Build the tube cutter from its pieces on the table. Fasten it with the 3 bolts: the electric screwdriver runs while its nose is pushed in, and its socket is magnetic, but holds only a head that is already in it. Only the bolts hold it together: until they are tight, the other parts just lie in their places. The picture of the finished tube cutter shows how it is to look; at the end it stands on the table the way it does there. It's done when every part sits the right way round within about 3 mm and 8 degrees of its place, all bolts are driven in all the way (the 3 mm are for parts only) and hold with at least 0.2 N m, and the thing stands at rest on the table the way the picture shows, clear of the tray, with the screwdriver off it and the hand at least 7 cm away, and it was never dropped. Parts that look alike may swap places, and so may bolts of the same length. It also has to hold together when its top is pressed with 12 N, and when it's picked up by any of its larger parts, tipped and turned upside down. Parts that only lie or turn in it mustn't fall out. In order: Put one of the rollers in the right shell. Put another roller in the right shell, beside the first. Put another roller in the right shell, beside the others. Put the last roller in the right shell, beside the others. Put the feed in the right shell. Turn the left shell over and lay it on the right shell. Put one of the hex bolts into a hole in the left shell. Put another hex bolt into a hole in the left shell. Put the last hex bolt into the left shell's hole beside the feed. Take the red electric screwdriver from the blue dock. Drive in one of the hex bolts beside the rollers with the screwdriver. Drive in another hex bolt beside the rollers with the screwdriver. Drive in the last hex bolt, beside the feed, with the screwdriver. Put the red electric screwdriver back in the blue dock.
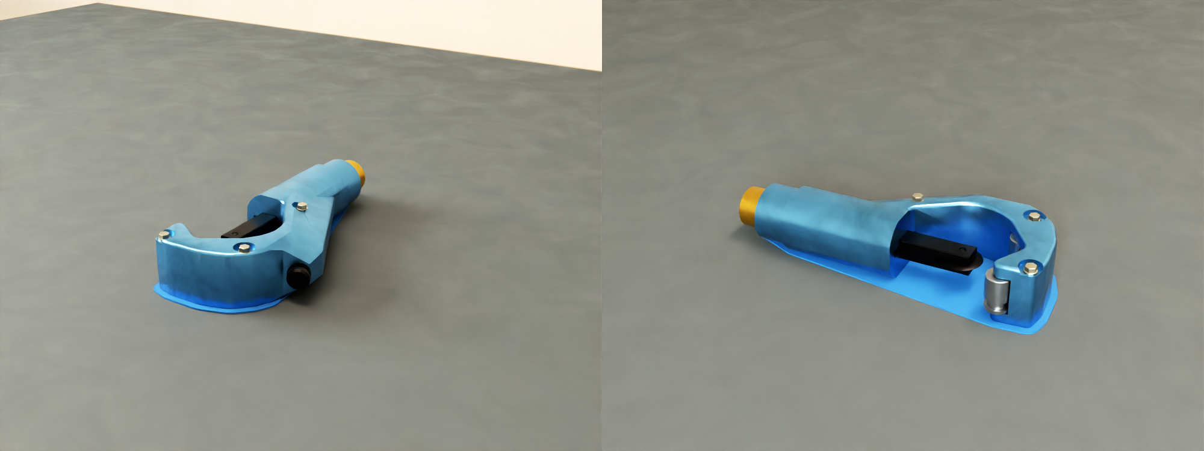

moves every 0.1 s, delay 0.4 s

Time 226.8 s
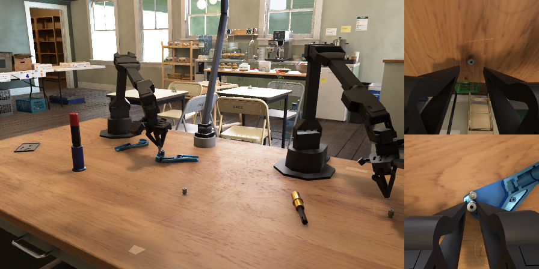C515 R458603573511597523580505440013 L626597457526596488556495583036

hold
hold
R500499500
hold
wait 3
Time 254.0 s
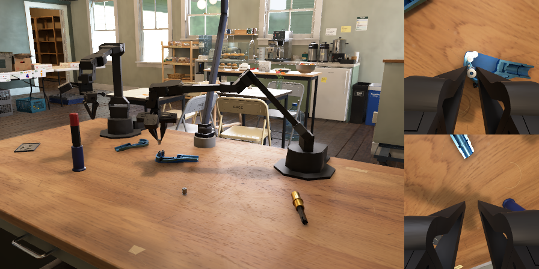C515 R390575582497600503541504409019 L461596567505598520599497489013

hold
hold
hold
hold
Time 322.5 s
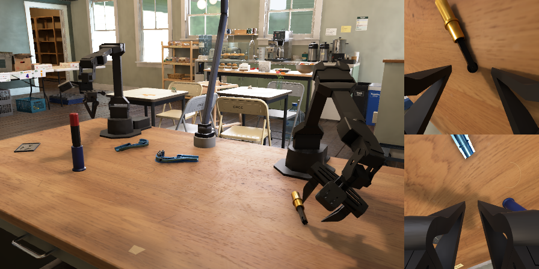C515 R390574582497600502541503409019 L572604445468584544567553448060

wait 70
L500493498498500501500
L500487497496499501500
L500483499495496500497
L500481505494491499508
L501479511493486497497
L502477518492482496500
L503477522491479496500
L503477525491477496497
L504478525491476495500
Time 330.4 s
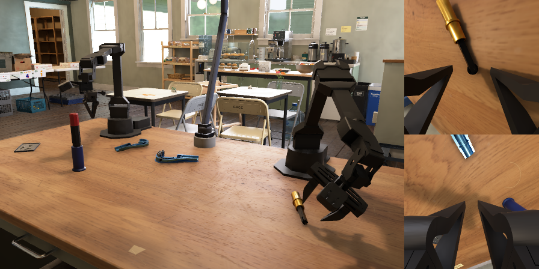C515 R390574582497600502541503409019 L572604447467584542570552451058

L504479526491476495497
L504482525491477495500
L502485522492480496497
L499491518493483497500
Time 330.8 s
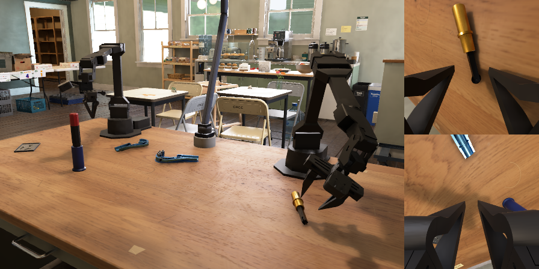C515 R390574582497600502541503409019 L573602454464588531582546466052

L497500514496489498497
L496506509498493499500
L496505505498497500497
L497501501
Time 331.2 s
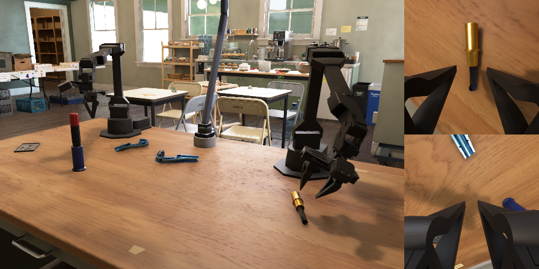C515 R390574582497600502541503409019 L574600463463591518591539485046

L497498500498500500497
hold
L498496499498500500497
hold
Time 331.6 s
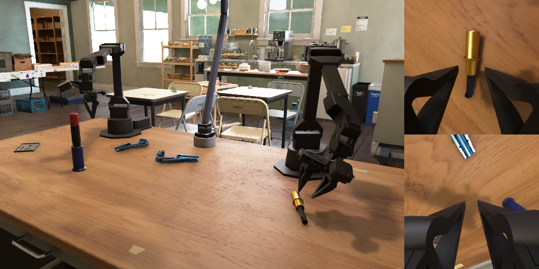C515 R390574582497600502541503409019 L574602466464592515592538492040

L499496499498500500497
hold
hold
hold
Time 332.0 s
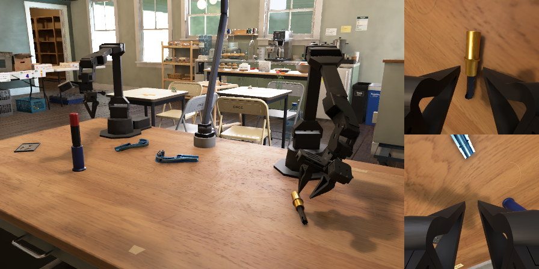C515 R390574582497600502541503409019 L573603466464592515592538492034

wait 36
L499497499
L498499500499500500500
L497502500
L496504500
L496507500
L495510501499500500500
L494511501
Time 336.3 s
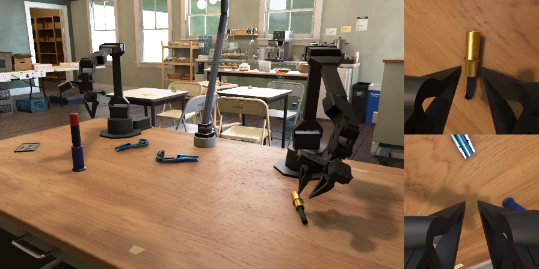C515 R390574582497600502541503409019 L573603466464592515592537492031

L493511501
L493510501499500501500
L493510502
L494509502
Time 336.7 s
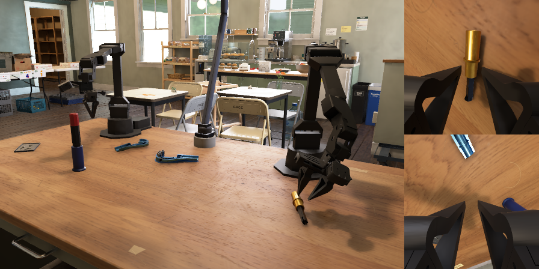C515 R390574582497600502541503409019 L572605466464592514592537492031

L495507502
L496505501
L497503501
hold
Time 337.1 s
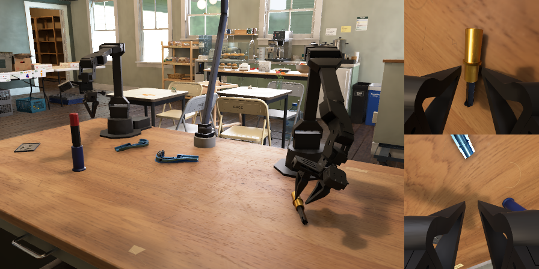C515 R390574582497600502541503409019 L571608467464592513592537491031

L498502501
L498501501500501500469
hold
hold
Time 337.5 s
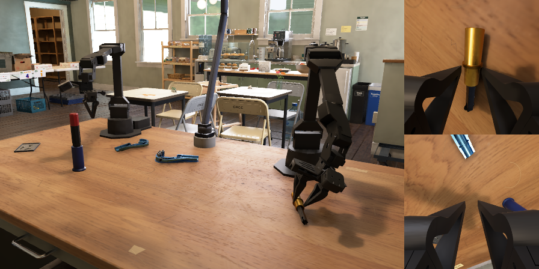C515 R390574582497600502541503409019 L570610467464592513592537491031

hold
hold
hold
hold
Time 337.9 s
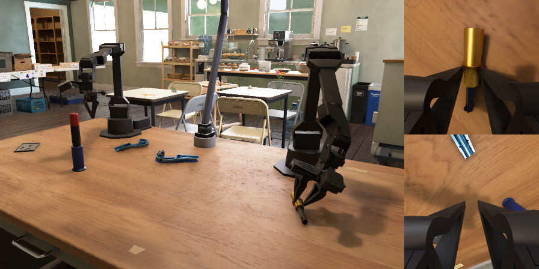C515 R390574582497600502541503409019 L570610467464592513592537491024

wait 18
L499496498498500500500
L498489494495500499500
L498486492494500496500
L498485492494501492500
L498484492493501487500
L499482491493502483500
L499484491493502480500
L499489491494503478500
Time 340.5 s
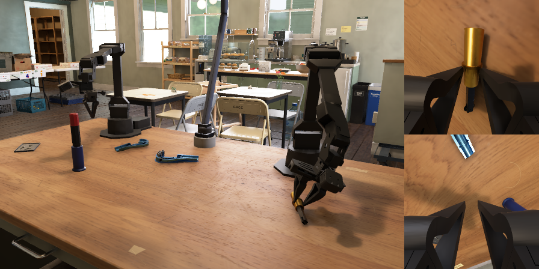C515 R390574582497600502541503409019 L570610467466593513593535491024

L499490492494503477500
L499490492494503477500
L499491492494504476500
L498493492495504476500
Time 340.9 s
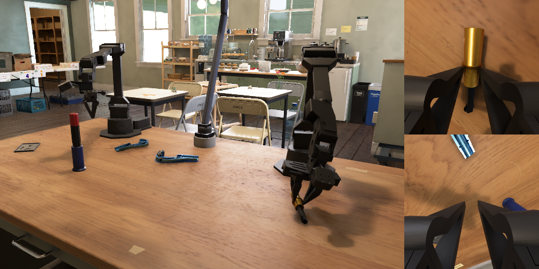C515 R390574582497600502541503409019 L570610467485598512598516490024

L498494492495504476500
L498494492495503477500
L498495492495503481500
L497496492496502486500
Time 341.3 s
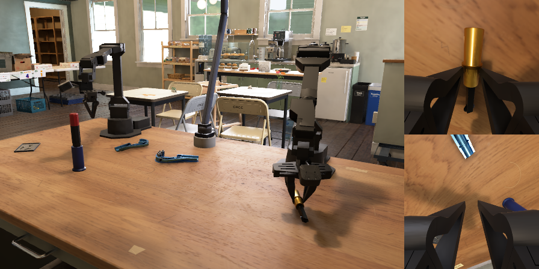C515 R390574582497600502541503409019 L571608466511599508599490488024

L498499494497502491500
L499502497
L499502498499501497500
hold
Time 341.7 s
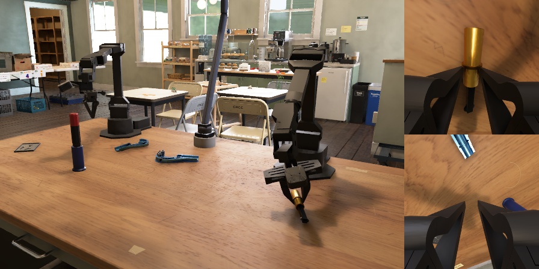C515 R390574582497600502541503409019 L571608465534594505593466487024

hold
L499500499500500500515
L499500499500500500507
L499499498
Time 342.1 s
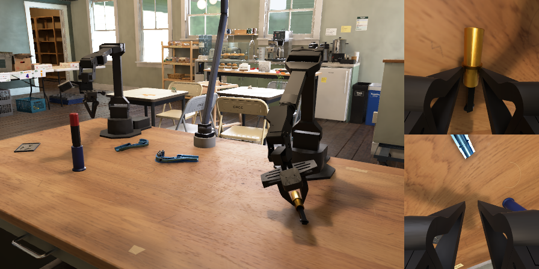C515 R390574582497600502541503409019 L571609465540592503591461486024

L499499498
hold
hold
hold
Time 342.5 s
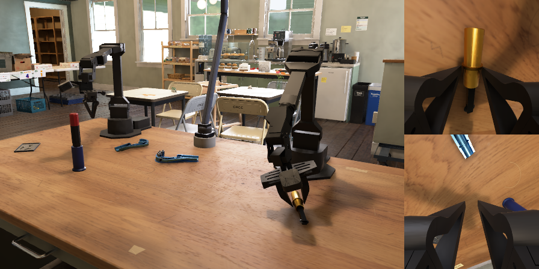C515 R390574582497600502541503409019 L571609465541591503591460485031

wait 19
L499496498499500501500
L499491497498500502500
L499490497497500505500
L499489497498500508500
L499490497498499512500
L499490498499498516500
L499491498499498519500
L499491499499498521500
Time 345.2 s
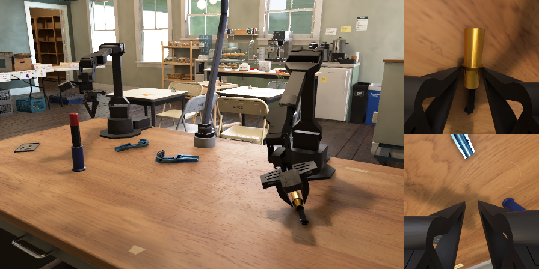C515 R390574582497600502541503409019 L571610465539592504591462485031

L499490498499498520500
L499490498499497518500
L499490497498497513500
L499490497497498509500
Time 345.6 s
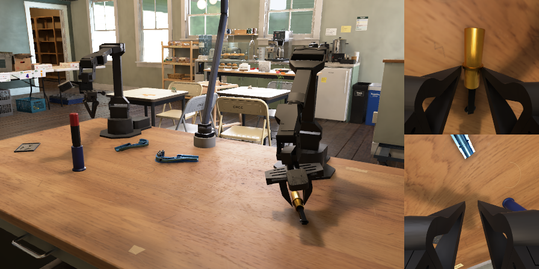C515 R390574582497600502541503409019 L571610465525597507596476485031

hold
L499489496
L499489496496500503469
hold
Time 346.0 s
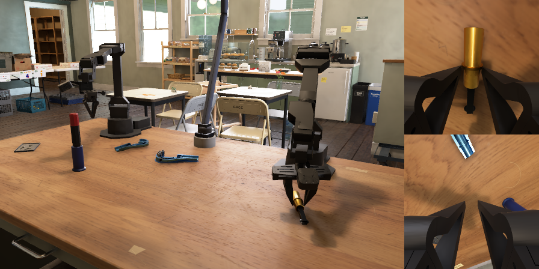C515 R390574582497600502541503409019 L571610466509599510599493486031

hold
hold
hold
hold
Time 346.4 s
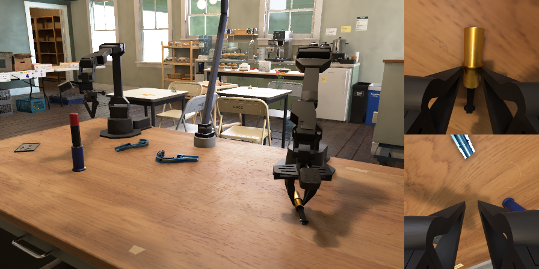C515 R390574582497600502541503409019 L571610466506599510599495487024

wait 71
L499489495
L499486494
L498483493
L497477493495500501500
L496471493
L493465495494502502500
L490462500495505502500
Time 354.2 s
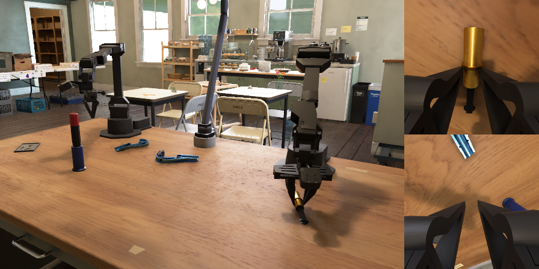C515 R390574582497600502541503409019 L571610466506599510599495487024

L483466511495509501500
L475471522496514501500
L466477531496519501500
L461483538496523501500
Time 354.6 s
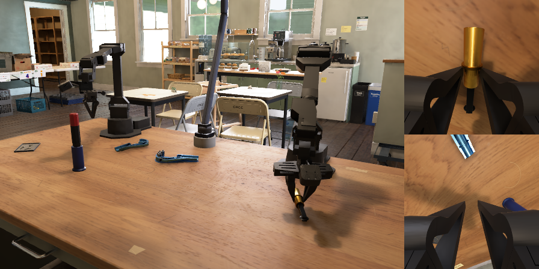C515 R390574582497600502541503409019 L571607467507599510599495486024

L458487541496525501500
L457488544496526502500
L456487545496526502500
L456486546497526502500
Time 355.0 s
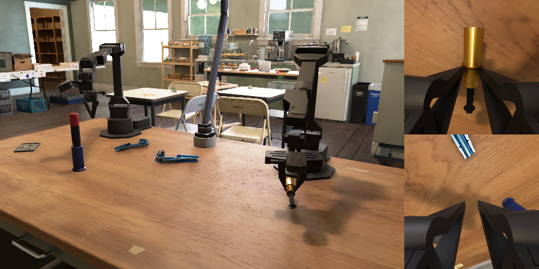C515 R390574582497600502541503409019 L565601472508599509597495475024

L455488546497526501500
L455490546498526501500
L455490545498526501500
L454489545498526502500
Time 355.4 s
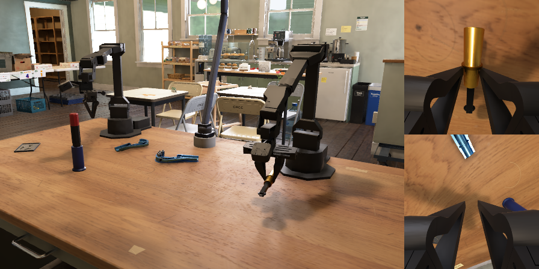C515 R390574582497600502541503409019 L552600486511599506586494450024

L452489544497526502500
L451492546498526501500
L451493547498527501500
L452494548498527501500
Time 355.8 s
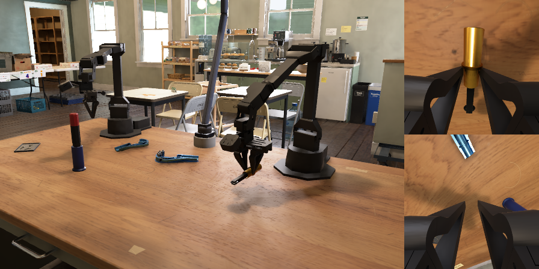C515 R390574582497600502541503409019 L539600500513599502569493428024

L452494549498527501500
L451493550499526501500
L450491552499526501500
L449490553499526501500
